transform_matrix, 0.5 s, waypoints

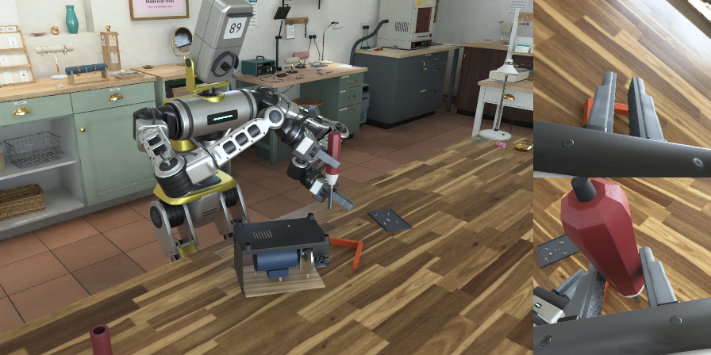R 504 78 1089, 51 64 -57, 78 -62 0, 33. L 465 215 897, 90 21 -38, 33 -90 29, 14. Base. Camera 1279 -859 1531, -69 62 -38, 67 75 0
right matrix: 0.356 0.781 0.513 0.504 0.450 -0.624 0.638 0.078 0.819 0.004 -0.574 1.089; gripper: 0.033
left matrix: 0.283 0.330 0.901 0.465 0.384 -0.899 0.209 0.215 0.879 0.287 -0.381 0.897; gripper: 0.014
base: 0.000 0.000 0.000

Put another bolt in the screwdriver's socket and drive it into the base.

right matrix: 0.355 0.782 0.513 0.503 0.450 -0.624 0.639 -0.042 0.820 0.003 -0.573 1.089; gripper: 0.024
left matrix: 0.245 0.748 0.616 0.460 0.806 -0.511 0.299 0.314 0.539 0.423 -0.728 0.867; gripper: 0.011
